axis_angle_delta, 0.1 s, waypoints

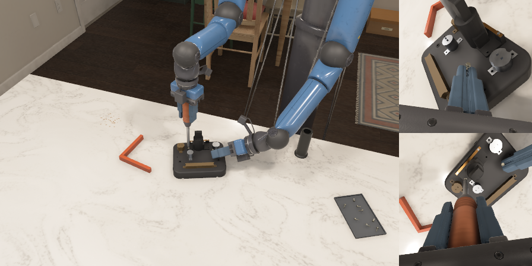R 530 -28 946, 2 1 -100, -25 97 0, 32. L 488 68 810, 53 -69 -50, -79 -18 -59, 2. Base. Camera 1082 658 1674, -49 -55 -68, -75 66 0

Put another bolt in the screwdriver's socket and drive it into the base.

right position: -0.1 1.4 2.0; rotation: 0.84 -0.55 0.00 5.9; gripper: 0.0
left position: 0.3 0.4 1.5; rotation: 0.90 -0.02 0.44 0.4; gripper: 0.0
base: 0.1 0.0 -0.1
